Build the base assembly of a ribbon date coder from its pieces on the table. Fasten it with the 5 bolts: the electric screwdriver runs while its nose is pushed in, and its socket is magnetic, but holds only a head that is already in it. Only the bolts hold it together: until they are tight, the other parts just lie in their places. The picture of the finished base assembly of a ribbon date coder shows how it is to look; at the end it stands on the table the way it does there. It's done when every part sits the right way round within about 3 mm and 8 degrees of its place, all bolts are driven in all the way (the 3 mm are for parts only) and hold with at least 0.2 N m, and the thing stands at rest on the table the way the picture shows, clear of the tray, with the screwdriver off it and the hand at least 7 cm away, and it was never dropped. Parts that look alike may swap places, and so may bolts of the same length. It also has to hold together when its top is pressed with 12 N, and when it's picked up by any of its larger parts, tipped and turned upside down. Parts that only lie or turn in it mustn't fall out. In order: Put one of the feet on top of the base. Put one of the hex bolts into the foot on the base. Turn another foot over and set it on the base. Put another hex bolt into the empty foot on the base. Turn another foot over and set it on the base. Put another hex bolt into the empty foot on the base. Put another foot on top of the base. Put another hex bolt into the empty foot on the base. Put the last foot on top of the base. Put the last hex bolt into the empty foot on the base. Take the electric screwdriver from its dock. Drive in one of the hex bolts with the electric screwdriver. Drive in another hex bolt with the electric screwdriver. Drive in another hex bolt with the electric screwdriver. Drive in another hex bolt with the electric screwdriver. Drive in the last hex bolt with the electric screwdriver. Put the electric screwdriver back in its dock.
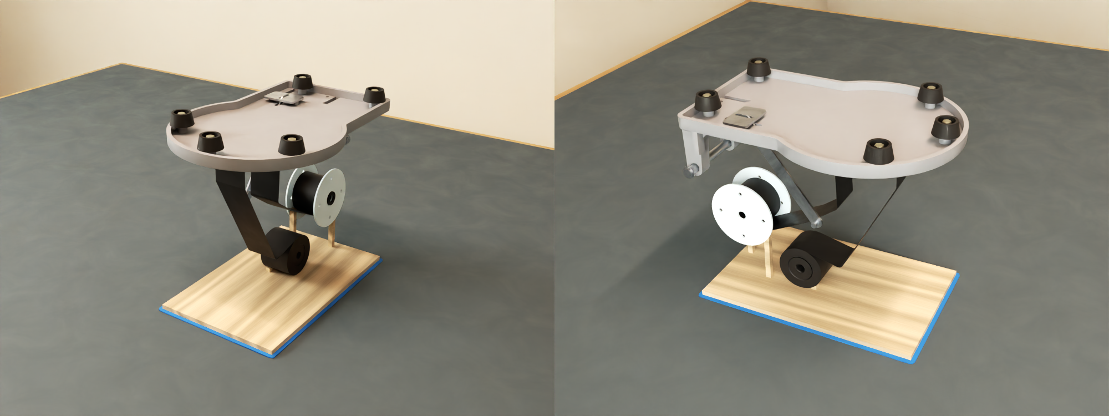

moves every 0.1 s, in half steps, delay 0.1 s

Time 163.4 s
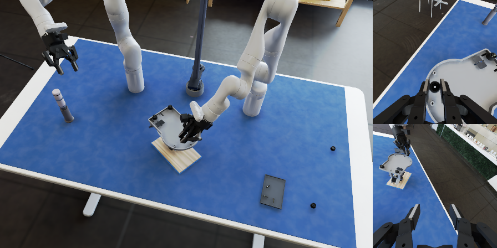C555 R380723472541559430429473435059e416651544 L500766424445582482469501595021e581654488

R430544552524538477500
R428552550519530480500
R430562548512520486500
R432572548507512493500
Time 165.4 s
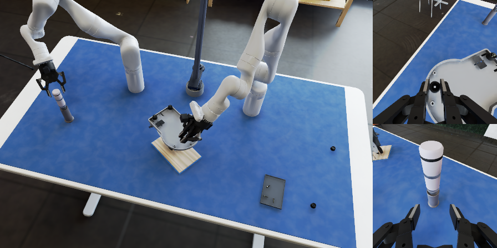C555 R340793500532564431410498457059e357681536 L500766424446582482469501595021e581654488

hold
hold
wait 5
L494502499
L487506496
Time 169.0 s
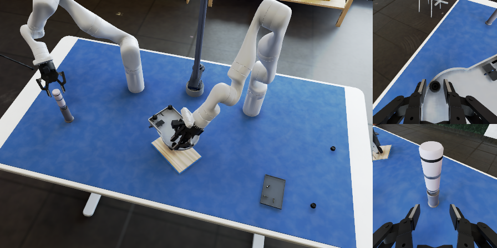C555 R340793500532565431410498457059e357681536 L491773422445582482469501595034e574657480

L500492500
L504484497500496500500
L511476494506490501500
L521474492514482499480
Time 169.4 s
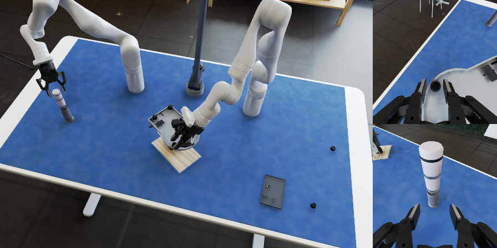C555 R340793500532565431410498457059e357681536 L492770422446582481467500594034e574656481

L534476487520472500500
L542480486525466501500e501492528
L550486482527462501500
L552490484529460501500
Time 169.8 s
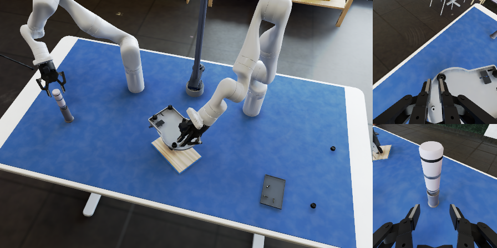C555 R340793500532565431410498457059e357681536 L500766419449584483448485584013e575655487

L554494482529458501500
L552496482529456501500
L552494484527456501500
L554496484529454501500
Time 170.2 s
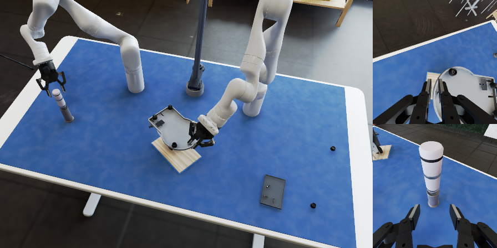C555 R340793500532565431410498457059e357681536 L513764415453587485423468555014e577654490

L557500481529452501500
L561502478529448501500
L563504478529446501500
L563506478529446501500
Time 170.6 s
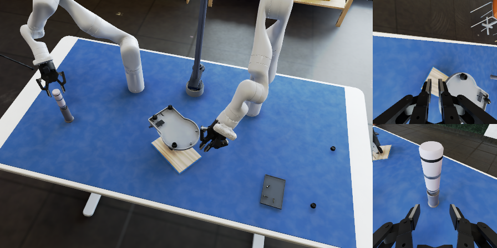C555 R340793500532565431410498457059e357681536 L524764412456589487411459520014e577654490

L565510477529444501500
L567510477529442501500
L567510477527442501500
L565514479527442501500
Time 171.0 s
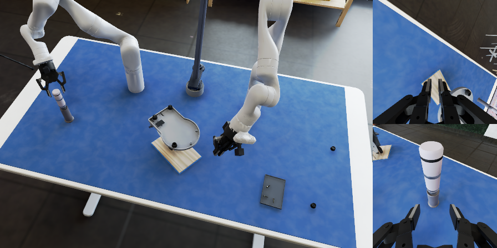C555 R340793500532565431410498457059e357681536 L539766408461591488413459473014e577654488

L565518477525440501500
L567520477524438499500
L567522479524436499500
L566528481522436500500e476514470
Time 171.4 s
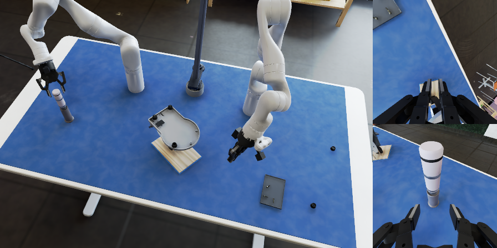C555 R340793500532565431410498457059e357681536 L552770404465593488436467431014e575655484

L563532480520436500500
L561534480520436500500
L561536480520436500500
L561538480518436501500
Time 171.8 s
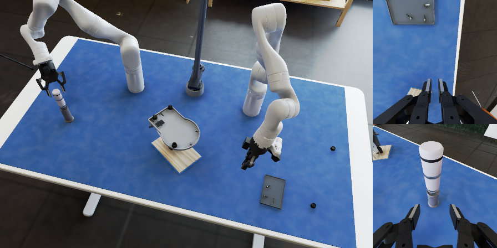C555 R340793500532565431410498457059e357681536 L567777401471595488482482403014e569660475

L559540481516434501500
L557542481515434501500
L555546481512434500500
L554548482512434500500
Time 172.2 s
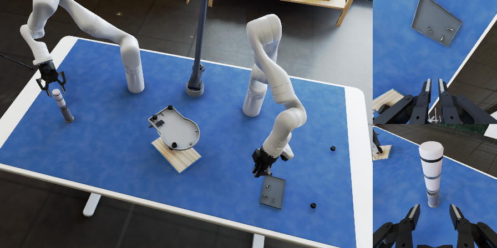C555 R340793500532565431410498457059e357681536 L577785397475596485524492403014e566664467

L552552484512434500500
L550552484510434500500
L546554485508434500500e470546449
L542554486508434500500
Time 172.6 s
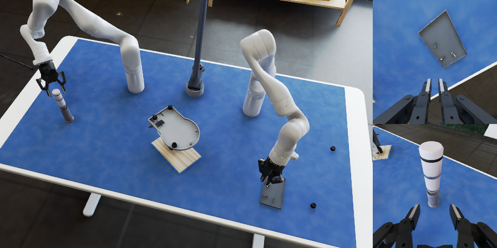C555 R340793500532565431410498457059e357681536 L587796394483597483568499426014e561671456

L540556486506434501500
L542556486504434499500
L539554491504438499500
L531546492502448500500
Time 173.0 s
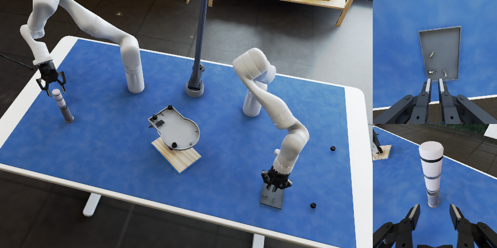C555 R340793500532565431410498457059e357681536 L595808390491598482594502467014e556682445

L525532493502462500500
L517522495500476500500
L507510497500488500500
hold
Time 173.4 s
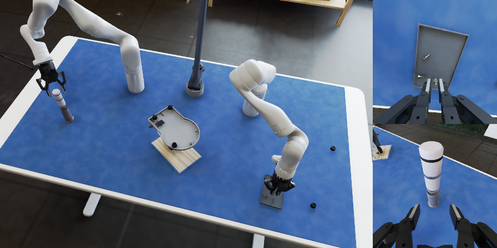C555 R340793500532565431410498457059e357681536 L600814389496598481600502492014e554690439

hold
hold
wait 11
L500504500
L500508500
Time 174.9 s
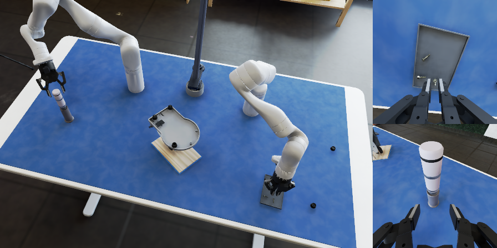C555 R340793500532565431410498457059e357681536 L600814389496598481600502493014e553690439

L500516500
L502520498
L502524500
L502520500
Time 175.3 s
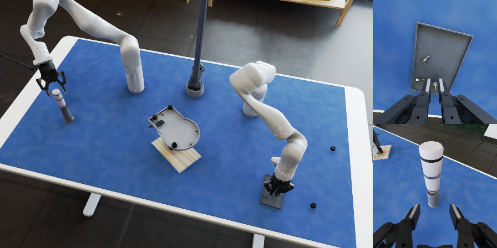C555 R340793500532565431410498457059e357681536 L600818388496598482600502493014e554692436

L498516500
L498510500
L500506500
L502504500
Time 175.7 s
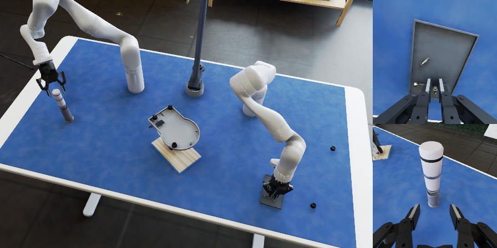C555 R340793500532565431410498457059e357681536 L599821388496598482600502493014e554694435

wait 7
L502502498
L502500498
hold
L502502500
hold
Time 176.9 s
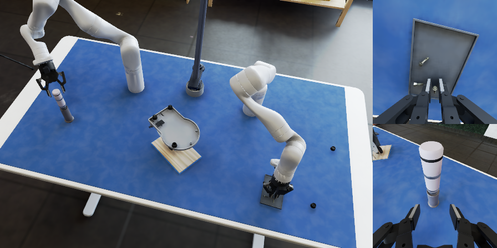C555 R340793500532565431410498457059e357681536 L600821388496598482600502493014e554694435

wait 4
L500504500500500500493
L500504500500500500493
L500504502500500500494
L500498502
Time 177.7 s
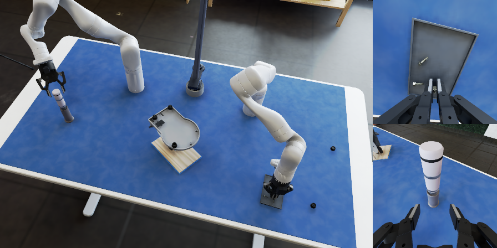C555 R340793500532565431410498457059e357681536 L600821388496598481600502493007e554694435

hold
L500504500
hold
hold
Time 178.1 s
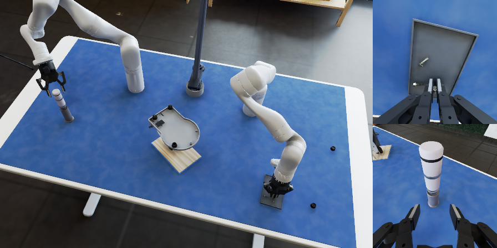C555 R340793500532565431410498457059e357681536 L600821388496598481600502493007e554693435

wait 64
L500502500
L500496500
L498486500500504500500
L492476501500512500500
L486470503502522502500
L477470506503536504500
